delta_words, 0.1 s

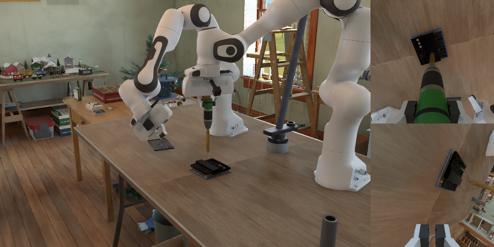R -108 512 1498, 61 70 -38, 65 -71 -27, 7. L 83 348 1386, 0 100 -1, -96 -1 -28, 35. Camera 635, -1 30 96, 100 2 0

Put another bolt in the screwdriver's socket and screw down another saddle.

R left 1 down 14 away 34 tipaway 15 cw 13 open 1 L right 29 down 27 away 9 tipaway 0 close 35
